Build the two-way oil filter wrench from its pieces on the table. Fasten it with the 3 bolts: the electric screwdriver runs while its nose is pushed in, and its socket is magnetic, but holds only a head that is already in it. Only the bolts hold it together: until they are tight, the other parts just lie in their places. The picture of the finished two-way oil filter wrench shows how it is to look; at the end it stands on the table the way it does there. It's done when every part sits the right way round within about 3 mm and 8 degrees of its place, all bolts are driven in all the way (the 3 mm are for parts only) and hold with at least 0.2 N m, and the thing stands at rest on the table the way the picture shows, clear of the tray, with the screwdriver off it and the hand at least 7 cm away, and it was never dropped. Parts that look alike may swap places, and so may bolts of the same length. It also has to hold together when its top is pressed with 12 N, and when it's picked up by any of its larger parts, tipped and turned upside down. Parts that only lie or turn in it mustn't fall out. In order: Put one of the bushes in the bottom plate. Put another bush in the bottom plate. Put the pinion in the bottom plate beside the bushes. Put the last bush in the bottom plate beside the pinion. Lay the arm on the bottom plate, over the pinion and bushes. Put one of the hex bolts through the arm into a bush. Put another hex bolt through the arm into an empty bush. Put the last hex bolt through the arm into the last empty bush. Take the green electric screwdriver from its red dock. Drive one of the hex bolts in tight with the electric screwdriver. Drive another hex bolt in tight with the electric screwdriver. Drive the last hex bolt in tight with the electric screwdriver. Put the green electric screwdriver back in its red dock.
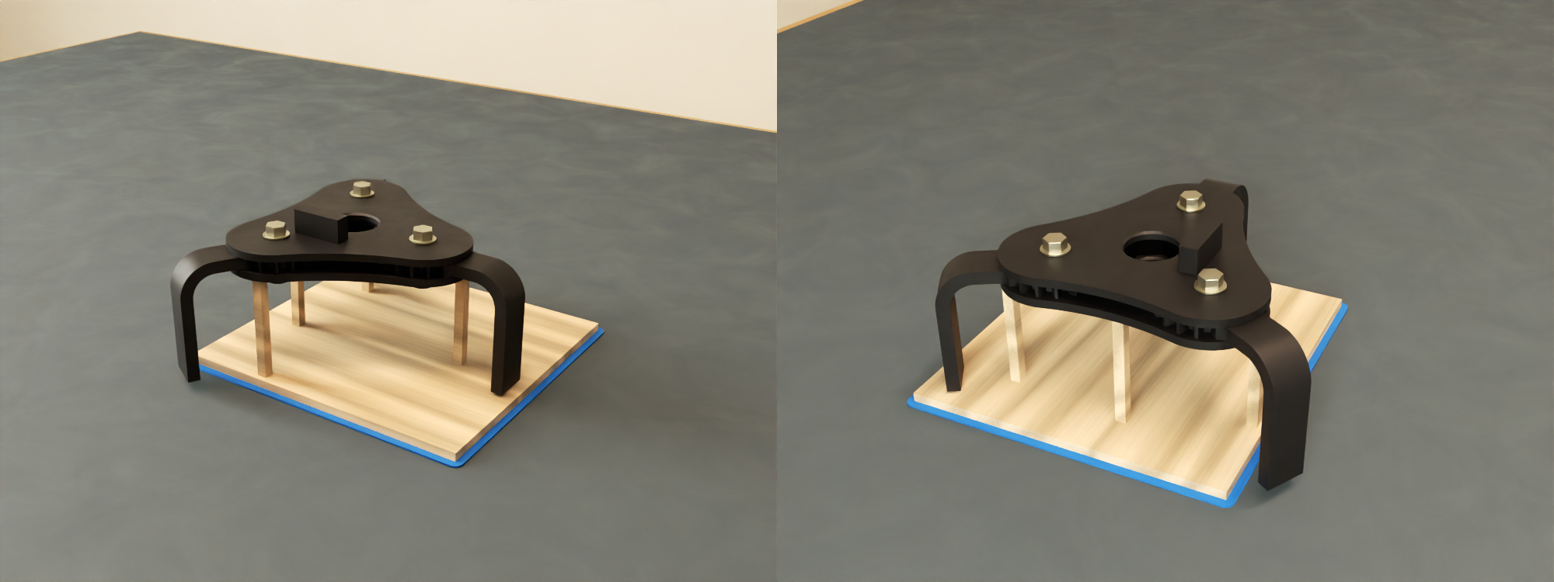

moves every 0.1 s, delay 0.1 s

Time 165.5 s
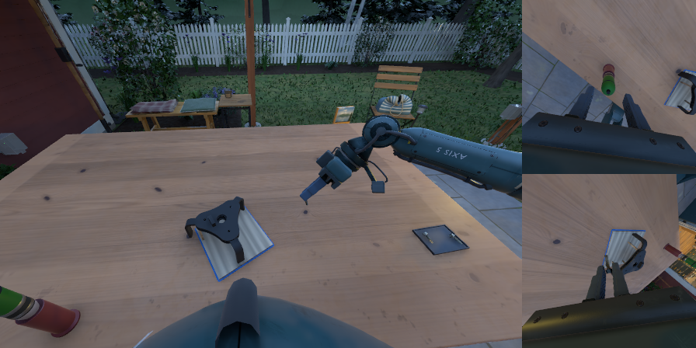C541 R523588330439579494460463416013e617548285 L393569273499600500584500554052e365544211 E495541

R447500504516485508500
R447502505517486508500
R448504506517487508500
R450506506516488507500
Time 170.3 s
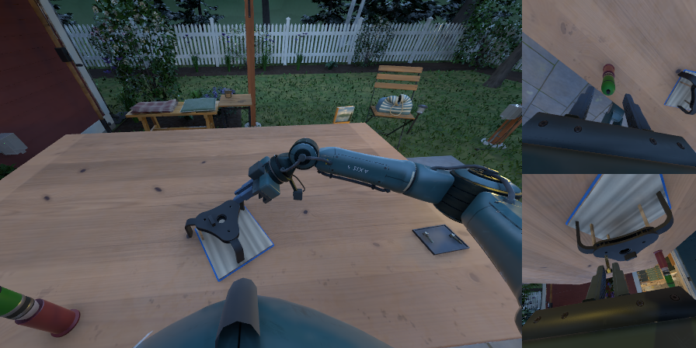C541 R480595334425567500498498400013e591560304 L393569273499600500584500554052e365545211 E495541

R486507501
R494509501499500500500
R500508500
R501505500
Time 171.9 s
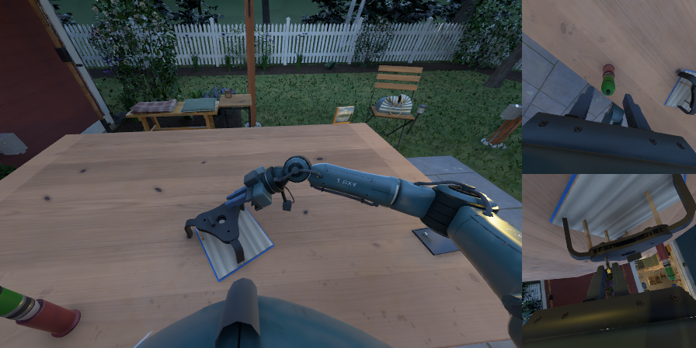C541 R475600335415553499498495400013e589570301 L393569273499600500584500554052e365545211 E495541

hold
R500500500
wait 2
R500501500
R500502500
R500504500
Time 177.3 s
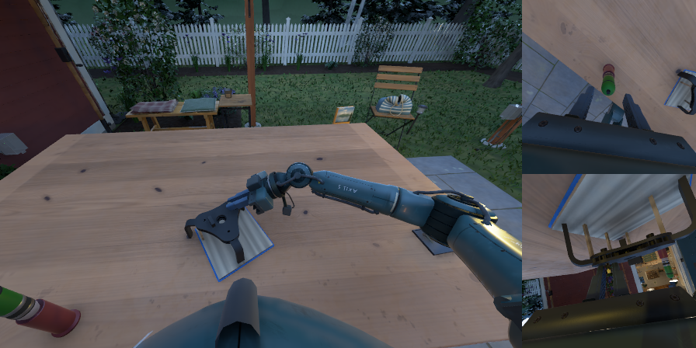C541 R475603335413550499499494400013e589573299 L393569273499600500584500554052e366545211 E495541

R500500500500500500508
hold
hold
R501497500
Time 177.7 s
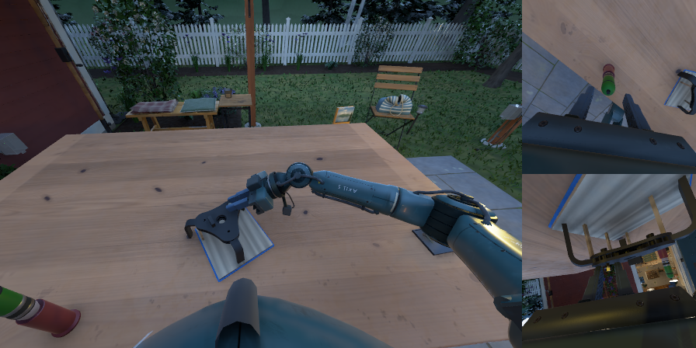C541 R475603335413550499499494400021e589573299 L393569273499600500584500554052e366545211 E495541

R504487499499501499500
R513479498498501497500
R531482497495501493500
R546488496493502490503
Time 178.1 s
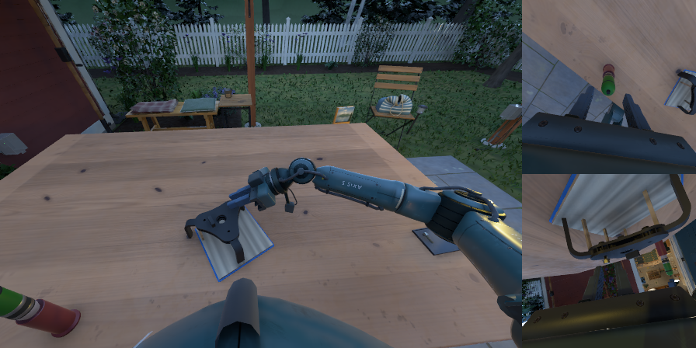C541 R478598334414551499497493400021e592569300 L393569273499600500584500554052e366545211 E495541

R552491495492503488500
R554493495491503487500
R554495495491503487496
R555497495492503488500
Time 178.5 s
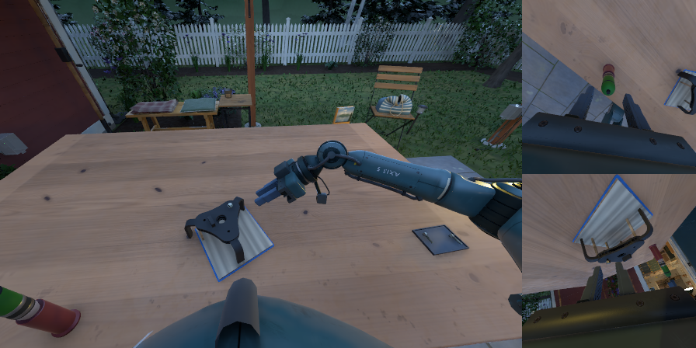C541 R502593333425566495490482402024e607558292 L393569273499600500584500554052e366545211 E495541

R555499494493504487500
R555501495493504487500e522481481
R555502495493504487500
R555502496493505487500
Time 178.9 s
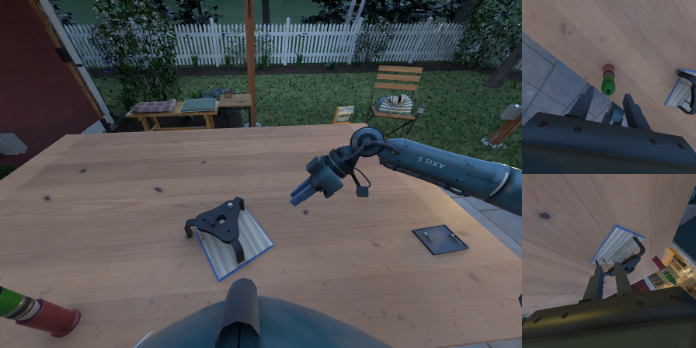C541 R522593331437577492481475405020e615552286 L393569273499600500584500554052e365545211 E495541

R556502495493505486500
R555503495494505486503
R555504496495505487500
R556505497494505487496
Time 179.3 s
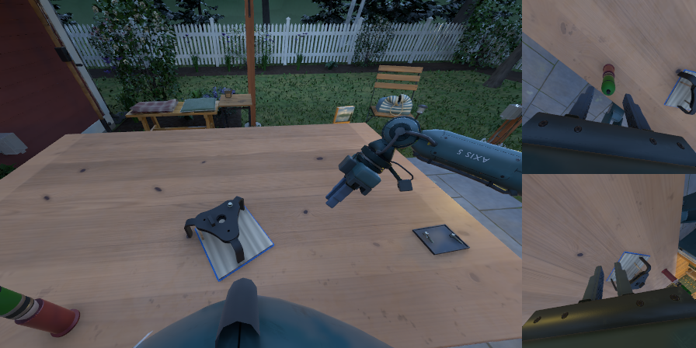C541 R549594328454588488468471410023e623546275 L393568273499600500584500554052e365545211 E495541

R557506496494505486500
R555506496495505486497
R555506495495505486500
R554507495495506486500
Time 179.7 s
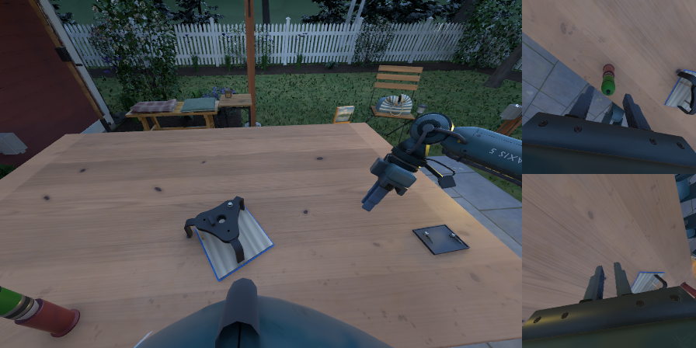C541 R573596326471594484455472415019e626544268 L393568273499600500584500554052e365545211 E495541

R554508496496506486500e505494489
R555509496496505486500
R555510495496505486500
R554512495497506486500
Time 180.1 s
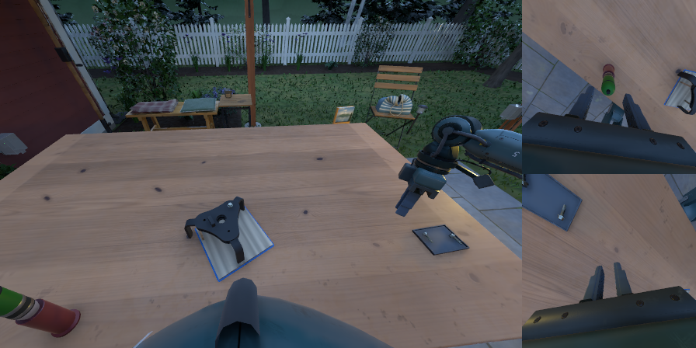C541 R593599325486597480444476420019e628543265 L393569273499600500584500554052e366545211 E495541

R554513496498506486500
R554514496498506486500
R553516496498506486500
R552518496499506486500
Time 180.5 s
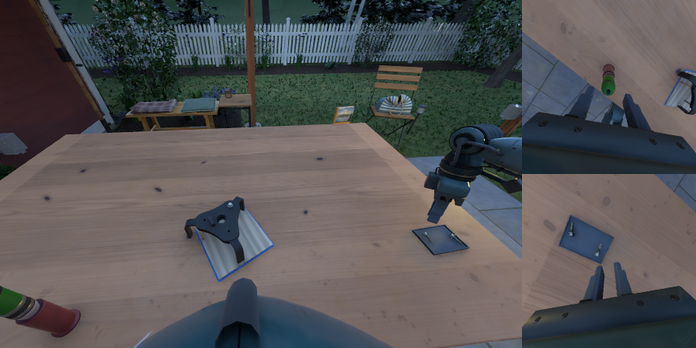C541 R620606322506597476432486428019e629543261 L393569273499600500584500554052e366545211 E495541

R548519497500505487500
R542520497500504488500
R525522499500502493500
R509521500500501497500
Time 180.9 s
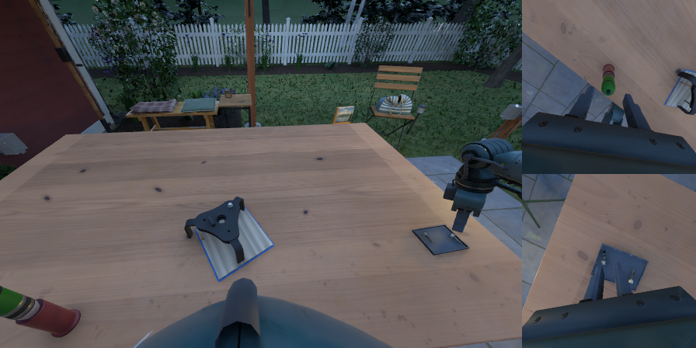C541 R637613321520595474426497433019e629545261 L393569273499600500584500554052e365545211 E495541

R502512500
R500504500
hold
hold
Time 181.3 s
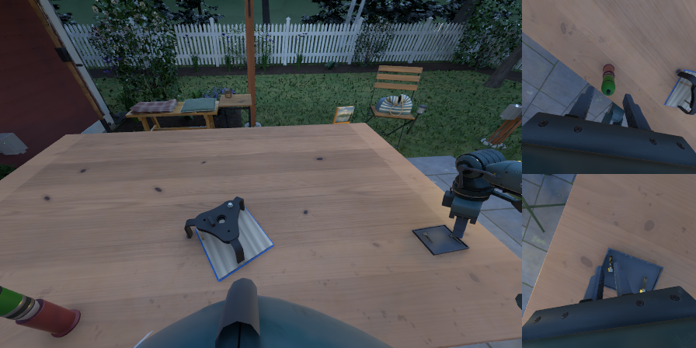C541 R640619321522594474425499433019e629546262 L393569273499600500584500554052e365545211 E495541

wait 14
R499501500500499500500
R498503500500498500500
R499504499500498500500
R499505499
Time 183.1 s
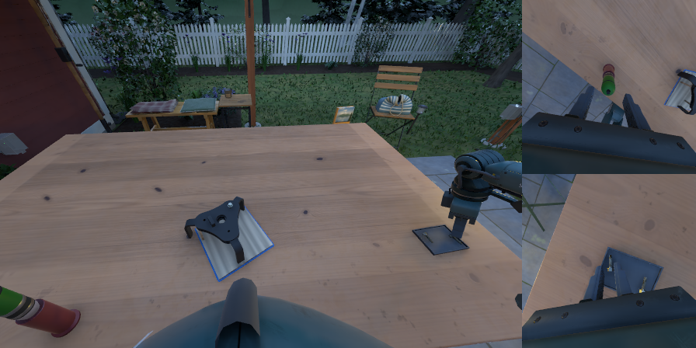C541 R640619321522594475426499432019e629546262 L393569273499600500584500554052e365545211 E495541

R499505499500499500500
R499505500
R500505500
R501504500
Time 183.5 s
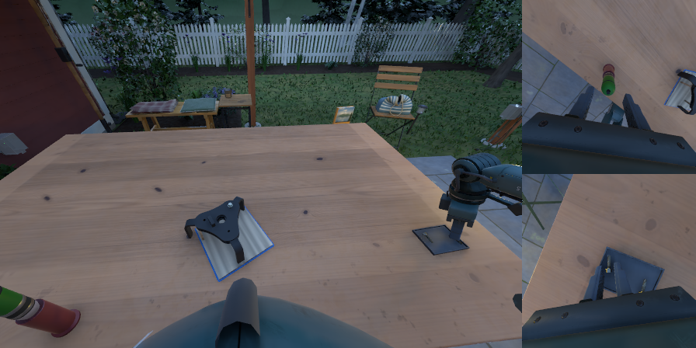C541 R639621321523594475428499431019e628546262 L393569273499600500584500554052e365545211 E495541

R500503500
R498501499
R497500498
R497500498
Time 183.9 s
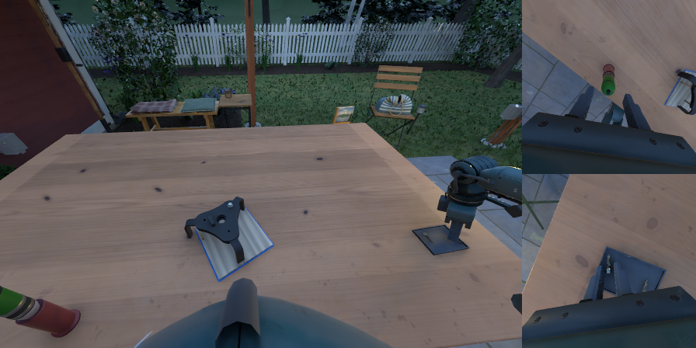C541 R639623320523594475428499431019e628547262 L393569273499600500584500554052e365545211 E495541

R497500498
R497500498
R498501498
hold
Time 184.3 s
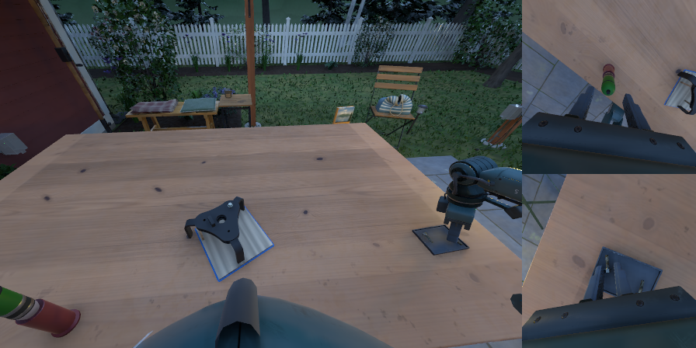C541 R638623319523594475428499431019e629546262 L393569273499600500584500554052e365545211 E495541

R500502500
R500503500
R500504500
R500503500
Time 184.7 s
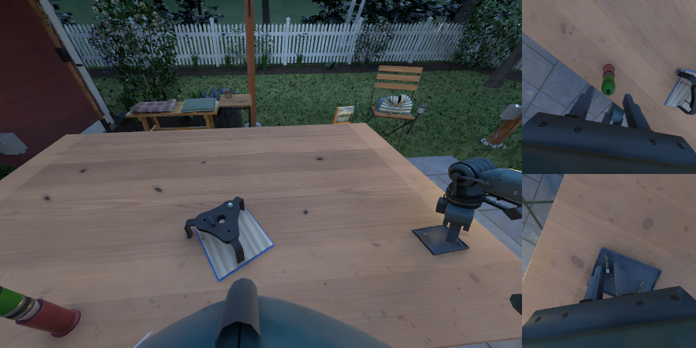C541 R637624319523594475427499431019e629547262 L393569273499600500584500554052e365545211 E495541

R500503500
R500503500
R500500500
hold
hold
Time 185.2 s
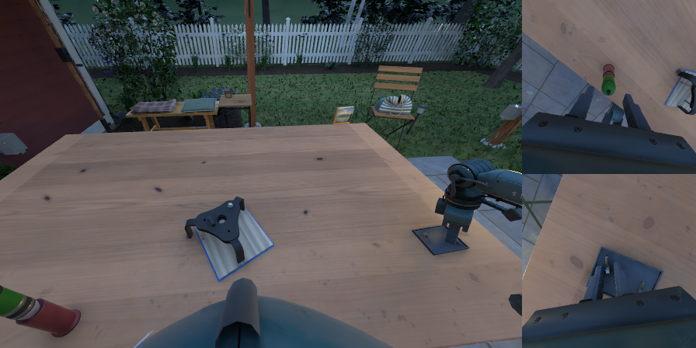C541 R637624319523594475427499431019e629547262 L393569273499600500584500554052e366545211 E495541

hold
hold
hold
R500500500500500500481
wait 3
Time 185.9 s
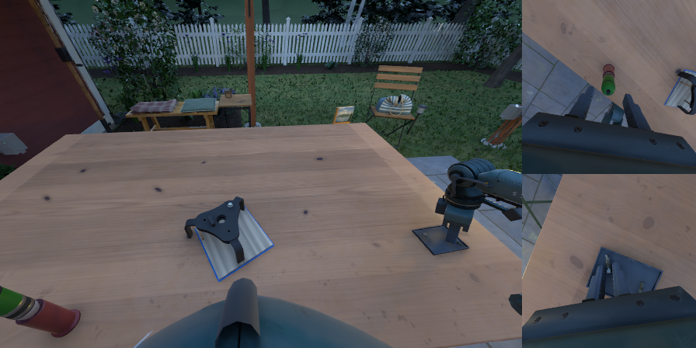C541 R638624319523594475427499431013e629547262 L393569273499600500584500554052e365545211 E495541

hold
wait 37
R498493500
R494481500500499501500
R482475500500497505500
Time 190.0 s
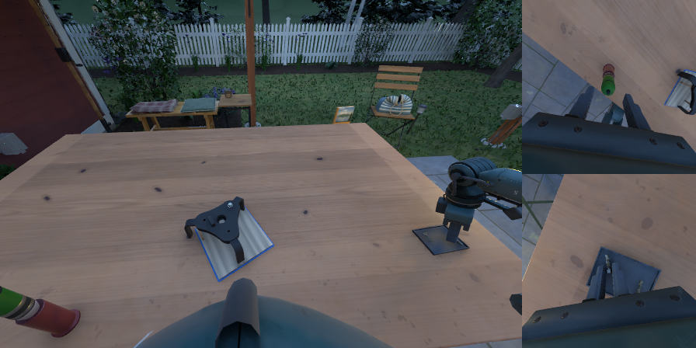C541 R637622319523594475428499431013e629547261 L393569273499600500584500554052e365545211 E495541

R465475499499493510500
R454477499499491512500
R450477499499491513500
R449479499499491514500
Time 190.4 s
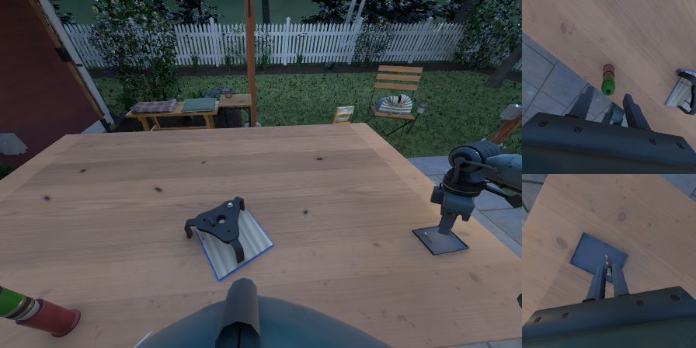C541 R621611319512596477436489424013e630544259 L393569273499600500584500554052e366545211 E495541

R448481499500491514500
R446482499501491514500
R446483499501491513500
R446485500501490513500
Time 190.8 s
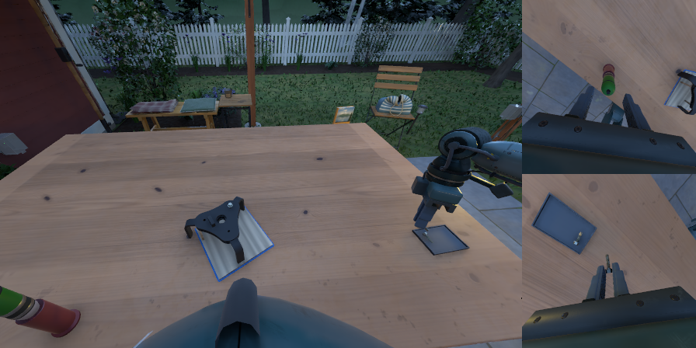C541 R596602319494597478452478415013e629544261 L393569273499600500584500554052e365545211 E495541

R446487500502490513500
R446488500503491514500
R446489499504491514500e495500513
R445489499504491514500
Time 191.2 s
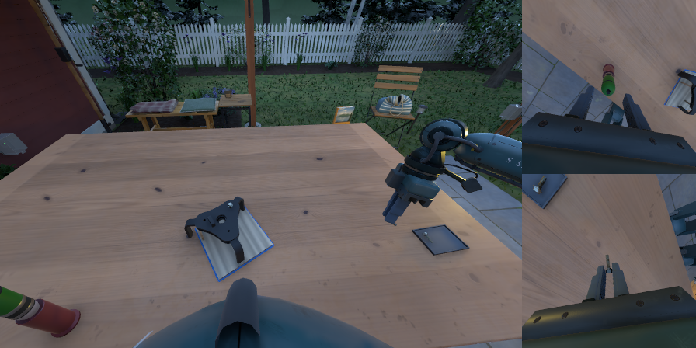C541 R572596318478596480470474408013e627545267 L393569273499600500584500554052e365545211 E495541

R445488500504492513500
R445489500504491513500
R446491499504491513500
R446492499504491513500
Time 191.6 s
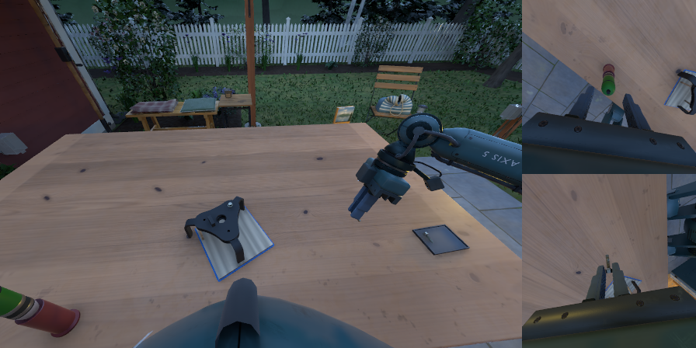C541 R552592318465592482485475404013e624546273 L393569273499600500584500554052e365545211 E495541

R445492498505492513500
R446493498505492514500e485506521
R446494499506492514500
R445496500506492513500
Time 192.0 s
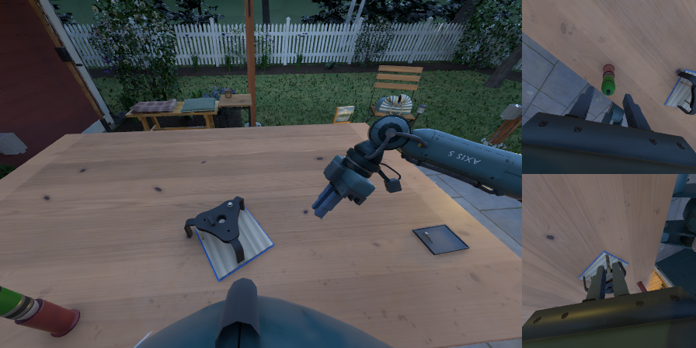C541 R525588317448584483504482402013e616550285 L393568273499600500584500554052e365545211 E495541

R445498500507492513500
R445500500508492513500
R446501500508493513500
R446504500508494512500
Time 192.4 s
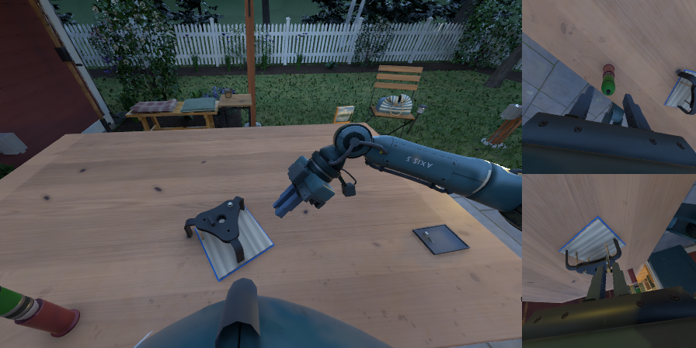C541 R501588317435574484518495402013e605556295 L393568273499600500584500554052e365545211 E495541

R448507500508494512500
R459512500507495510500
R477517500
R491515500502499502500
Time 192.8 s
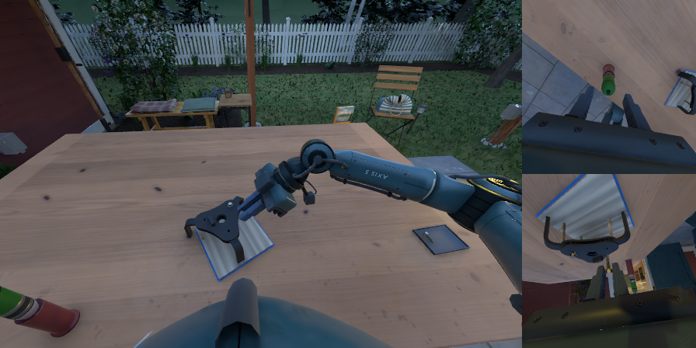C541 R484592317427567485525506403013e596564300 L393568273499600500584500554052e365544211 E495541

R498508500
hold
hold
hold
hold
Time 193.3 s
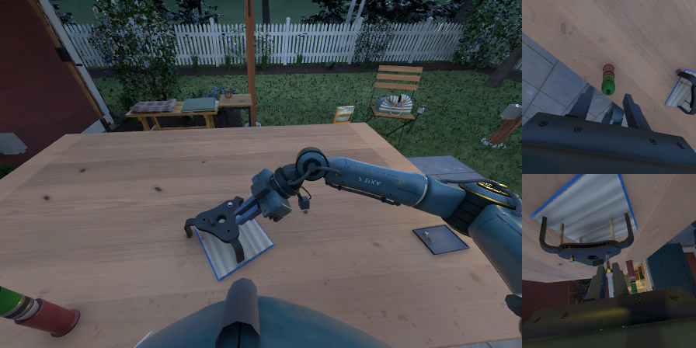C541 R484594317427566486525507404013e595565299 L393568273499600500584500554052e365545211 E495541

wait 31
R496500500
R488500498e492498505
R482502496
R481504495
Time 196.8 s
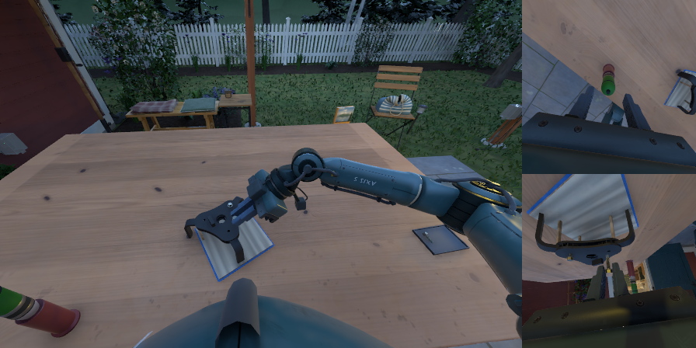C541 R479595316427567485525507404013e592565301 L393569273499600500584500554052e366545211 E495541

R485506496501501500500
R492508498
R498509498
R501507500
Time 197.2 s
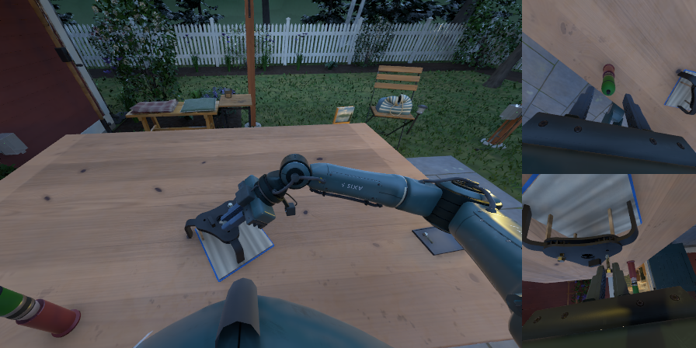C541 R475598315427567487525508403013e589567302 L393569273499600500584500554052e366545211 E495541

R501504500
R500502500
R500502500
R499502500
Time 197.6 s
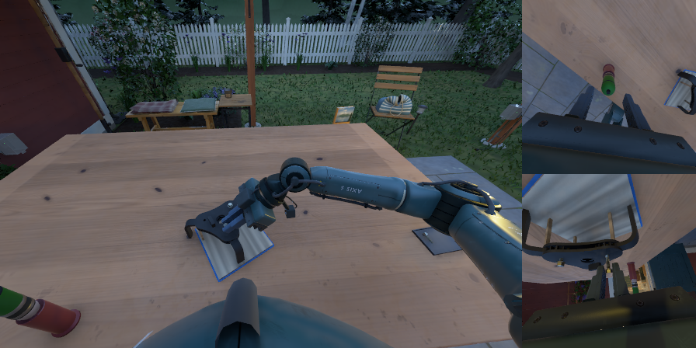C541 R475600315426566487525508403013e589568302 L393569273499600500584500554052e365545211 E495541

hold
R498502500
R499502500499500502500
R501501501498500508500
R502500501497500512500
